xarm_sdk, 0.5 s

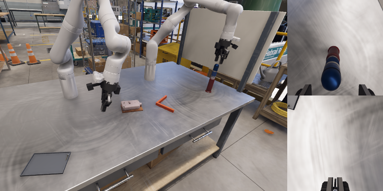R 464 -220 127, -3 -28 -96, -99 16 -2, 5. L 472 635 264, 0 0 -100, 87 -50 0, 63. Camera 1053 -381 554, -71 47 -52, 52 85 6
right.set_servo_cartesian([464.3, -220.2, 127.1, -178.8, -16.3, -99.3])
right.set_gripper_position(51)
left.set_servo_cartesian([471.6, 634.6, 264.0, -179.9, 0.0, 60.1])
left.set_gripper_position(622)

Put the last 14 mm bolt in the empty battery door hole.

right.set_servo_cartesian([425.6, -111.5, 121.6, -178.4, 0.0, -85.2])
right.set_gripper_position(0)
left.set_servo_cartesian([471.6, 634.5, 264.2, -179.9, 0.0, 60.1])
